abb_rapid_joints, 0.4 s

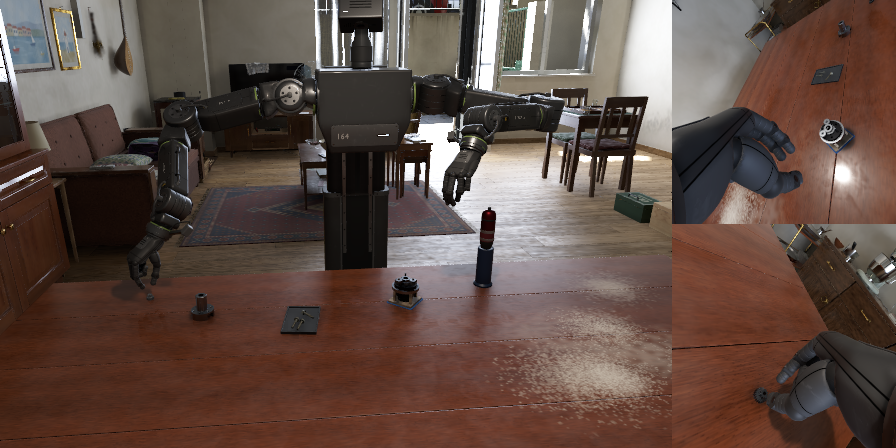R joints 13 82 -48 90 34 -44 89, 415 -577 44, 0 1 -100, 63 -77 -1, 6, tips 12 26 104, 13 52 105, 5 36 62, -8 34 55, -18 33 49. L joints 69 67 -73 128 72 -57 17, 445 170 238, 0 1 -100, -70 71 0, 20, tips 13 -23 104, 20 -55 106, 5 -56 105, -8 -34 56, -18 -32 50. Torso joints 749. Base. Camera 1563 -198 582, -94 7 -33, 8 100 -1
T_ROB_R: MoveAbsJ [13.1,82.0,-48.0,90.1,33.8,-44.3,89.2], vmax, fine, tool0;
T_ROB_R: g_MoveTo 6.1;
T_ROB_R: Set_thumb [12.4,25.7,104.1];
T_ROB_R: Set_index [12.8,52.3,105.2];
T_ROB_R: Set_middle [5.3,36.4,61.7];
T_ROB_R: Set_ring [-8.1,33.8,55.4];
T_ROB_R: Set_little [-17.7,32.7,49.5];
T_ROB_L: MoveAbsJ [69.0,67.1,-73.1,127.5,71.7,-57.3,16.5], vmax, fine, tool0;
T_ROB_L: g_MoveTo 19.8;
T_ROB_L: Set_thumb [12.6,-23.1,104.3];
T_ROB_L: Set_index [19.7,-55.4,105.6];
T_ROB_L: Set_middle [5.1,-55.6,105.3];
T_ROB_L: Set_ring [-8.4,-33.7,55.7];
T_ROB_L: Set_little [-17.7,-32.5,50.0];
Set_torso [748.9];
Set_base [0.0,0.0,0.0];

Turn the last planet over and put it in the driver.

T_ROB_R: MoveAbsJ [12.9,81.6,-48.1,89.6,33.4,-44.0,89.4], vmax, fine, tool0;
T_ROB_R: g_MoveTo 6.7;
T_ROB_R: Set_thumb [12.5,25.2,104.2];
T_ROB_R: Set_index [12.6,52.9,105.3];
T_ROB_R: Set_middle [5.2,36.4,61.6];
T_ROB_R: Set_ring [-8.2,33.9,55.4];
T_ROB_R: Set_little [-17.7,32.5,50.2];
T_ROB_L: Set_thumb [12.7,-22.8,104.5];
T_ROB_L: Set_index [19.7,-54.9,105.5];
T_ROB_L: Set_middle [5.1,-56.0,105.1];
T_ROB_L: Set_little [-17.7,-32.5,49.8];
Set_base [0.0,-0.2,0.0];
